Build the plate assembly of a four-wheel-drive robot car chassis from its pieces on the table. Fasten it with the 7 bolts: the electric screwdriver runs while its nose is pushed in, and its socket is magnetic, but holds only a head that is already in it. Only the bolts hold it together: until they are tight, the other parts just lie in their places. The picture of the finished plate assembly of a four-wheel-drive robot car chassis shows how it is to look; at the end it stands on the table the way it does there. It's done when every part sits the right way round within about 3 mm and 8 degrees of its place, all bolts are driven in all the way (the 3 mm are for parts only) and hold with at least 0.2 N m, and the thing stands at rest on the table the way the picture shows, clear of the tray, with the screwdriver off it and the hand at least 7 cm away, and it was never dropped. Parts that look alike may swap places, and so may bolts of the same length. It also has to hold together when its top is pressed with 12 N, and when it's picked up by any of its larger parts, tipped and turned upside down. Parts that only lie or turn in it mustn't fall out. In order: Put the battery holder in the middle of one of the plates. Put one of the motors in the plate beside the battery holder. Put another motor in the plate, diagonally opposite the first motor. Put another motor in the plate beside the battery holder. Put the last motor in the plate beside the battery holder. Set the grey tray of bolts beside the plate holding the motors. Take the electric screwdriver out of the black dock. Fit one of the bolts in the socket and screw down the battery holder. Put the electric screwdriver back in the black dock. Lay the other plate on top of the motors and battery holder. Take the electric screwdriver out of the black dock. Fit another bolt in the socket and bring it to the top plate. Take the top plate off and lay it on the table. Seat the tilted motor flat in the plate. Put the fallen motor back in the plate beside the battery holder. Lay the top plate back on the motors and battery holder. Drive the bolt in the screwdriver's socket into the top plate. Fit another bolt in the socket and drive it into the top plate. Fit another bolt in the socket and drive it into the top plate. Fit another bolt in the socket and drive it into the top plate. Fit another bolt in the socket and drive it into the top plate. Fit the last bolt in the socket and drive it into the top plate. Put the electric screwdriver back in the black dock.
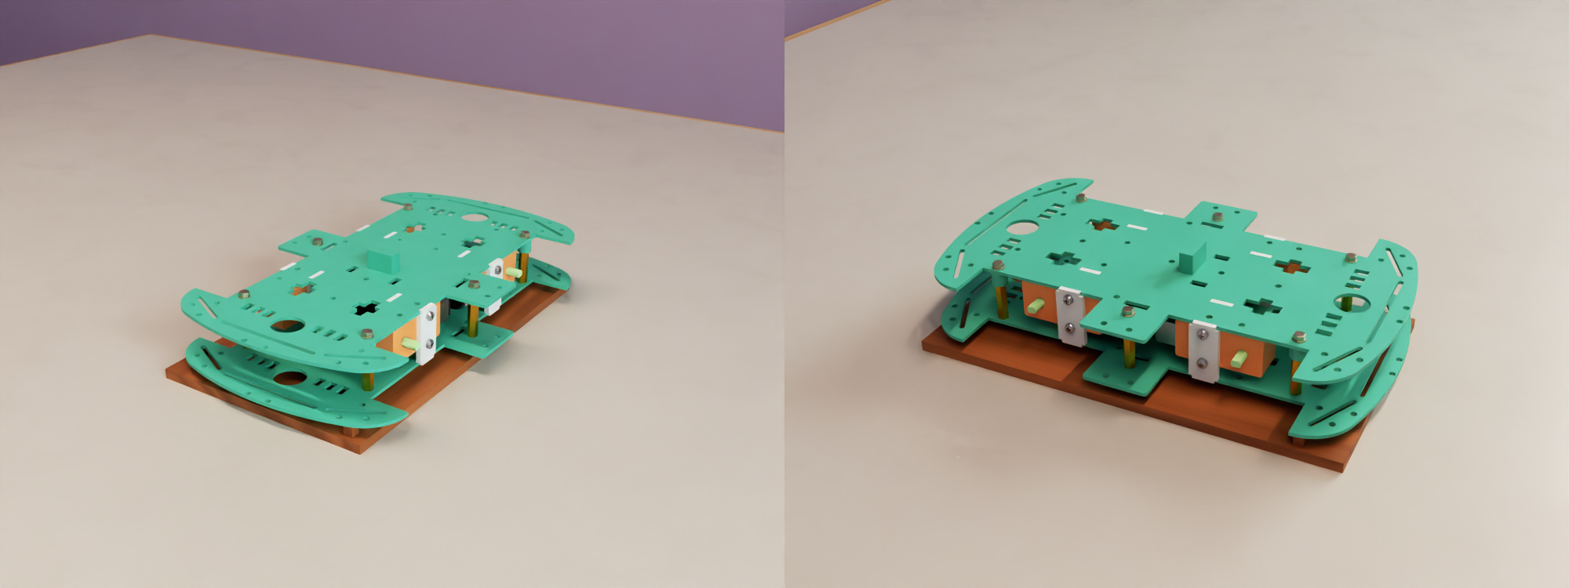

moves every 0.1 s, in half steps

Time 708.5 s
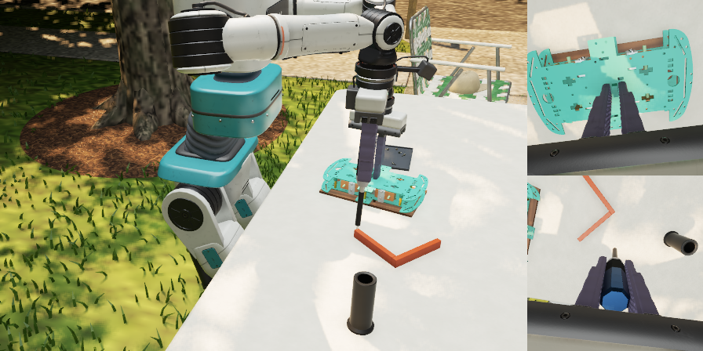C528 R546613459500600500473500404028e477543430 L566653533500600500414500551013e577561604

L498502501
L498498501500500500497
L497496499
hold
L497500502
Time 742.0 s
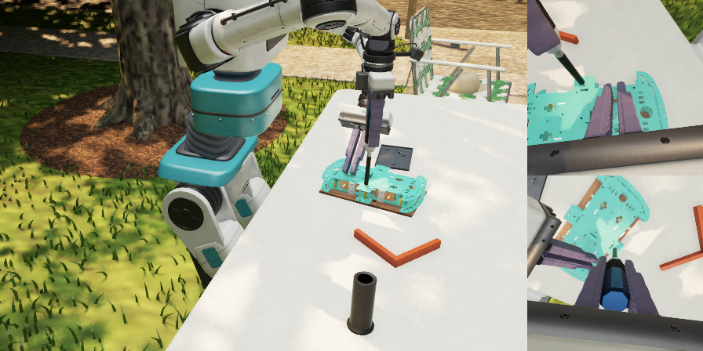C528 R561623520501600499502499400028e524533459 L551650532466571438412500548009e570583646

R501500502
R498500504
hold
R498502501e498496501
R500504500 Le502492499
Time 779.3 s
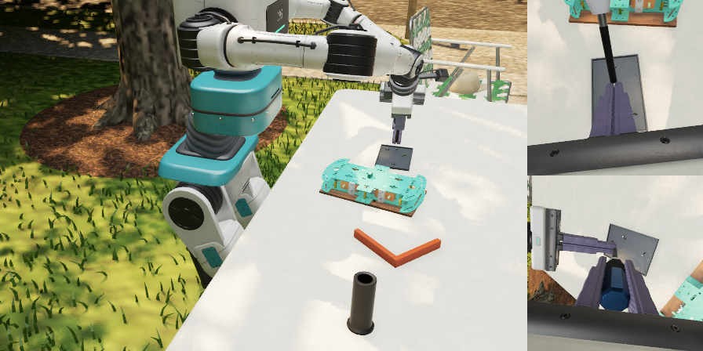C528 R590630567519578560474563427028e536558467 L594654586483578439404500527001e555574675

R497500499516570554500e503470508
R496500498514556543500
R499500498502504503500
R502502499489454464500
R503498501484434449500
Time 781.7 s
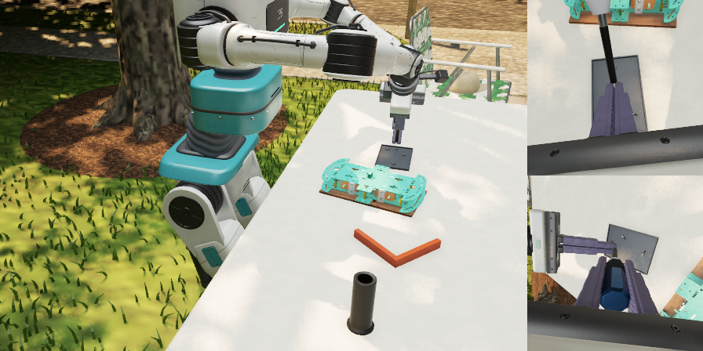C528 R590630567519578560479563425028e536558467 L594654586483578439404500527002e555574674

L500502500500498500508
hold
R500498500
hold
hold
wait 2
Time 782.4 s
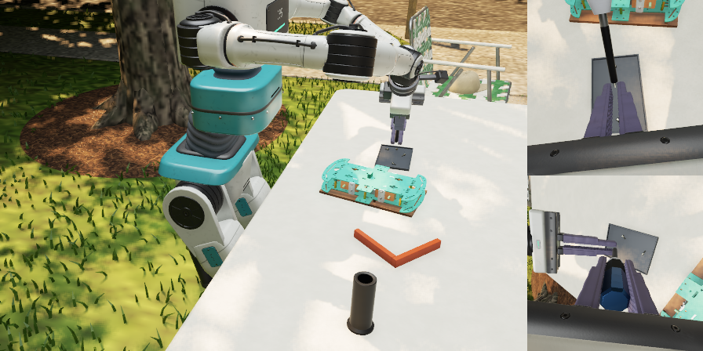C528 R590630567519578560479563425028e536558467 L594654586484578439404500526009e554574675

hold
hold
hold
hold
hold
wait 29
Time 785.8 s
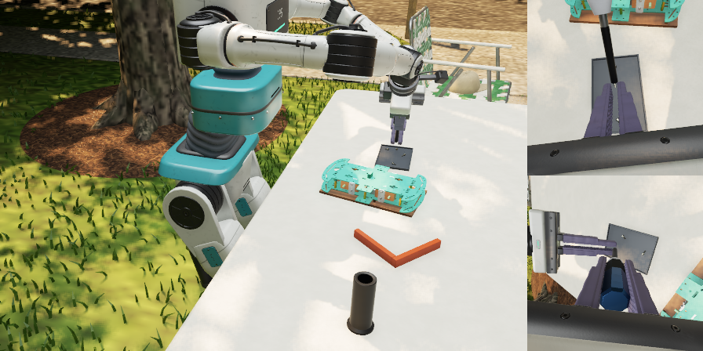C528 R590630567519578560479563425028e536558467 L594654586484578439404500527009e554574675

hold
hold
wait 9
R499494498
R498490494
R496482486497498499500
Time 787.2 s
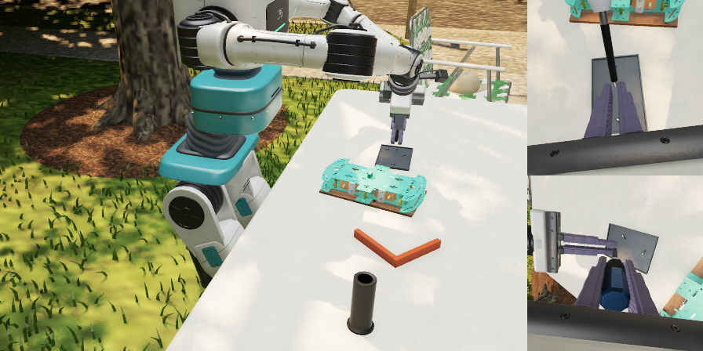C528 R590629567519578560479563425028e536557467 L594654586484578439404500527009e554574675

R493476481492496498500 L500498500
R489468476485490495500 L499496503
R484464472476482496500 L501492502500502500500
R479462468468474494500 L500484496500506500500
R476464466462470496500 L496474483501510502500
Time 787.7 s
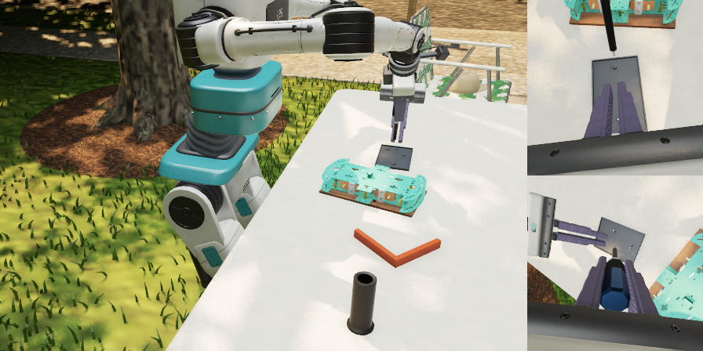C528 R586620560514587547492549413028e535547467 L594652586482578439404500528009e555573674

R472468461460468497500 L492468465501516502500
R471474459460466497500 L490466447498520501500
R471482462461464502500 L486468430497522502500
R473492465462466503500 L484472420498524501500
R479504471467470504500 L484480415498522501500
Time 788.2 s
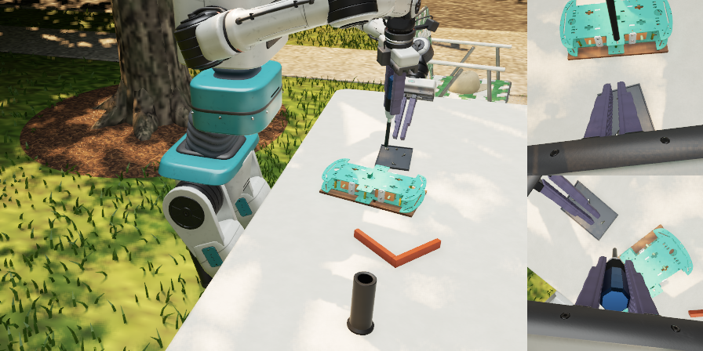C528 R578614549505599514523513404028e536535477 L591644570470577443411499546009e564573663

R485512476474476505500 L484486415497520502500
R490518485483484504500 L484490415497520502500e537504424
R496520493491490501500 L484494415497522502500
R498516497 L482500416495522503500
R500512500 L481506422495522503500
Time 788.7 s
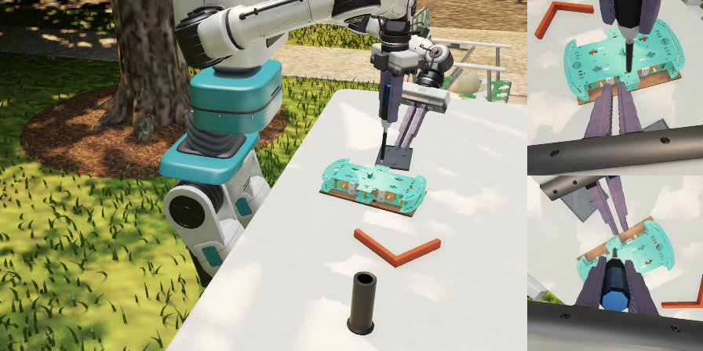C528 R576619546501600500536500407028e538535482 L587641549457574448422499562009e574576641

L484514432494522502500
L488520444494518502500
L492526465497512502500
R498498501 L495526482498506501500
L500520493
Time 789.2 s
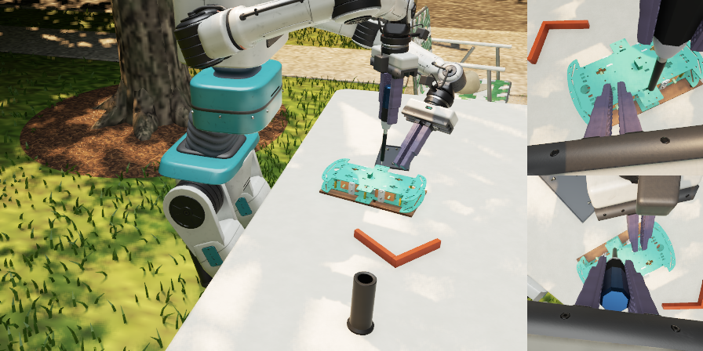C528 R576620546501600500536500407028e538535482 L583647534447571453434499575009e575582623

L502512499499500498500
L500506500
hold
hold
hold
hold
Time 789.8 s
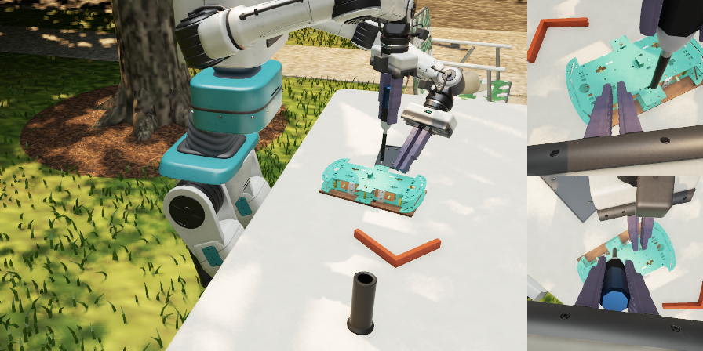C528 R576620546501600501536500407028e538535482 L583649534447571453434500575009e575583623

hold
hold
R500498500
hold
hold
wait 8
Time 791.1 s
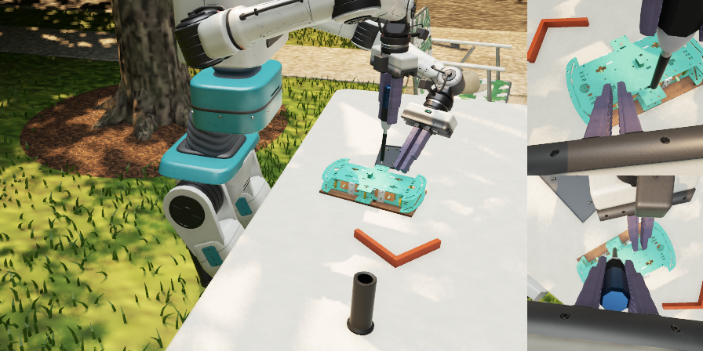C528 R576620546501600501536500407028e538535482 L583649534447571453434500575009e575582623

hold
hold
hold
hold
hold
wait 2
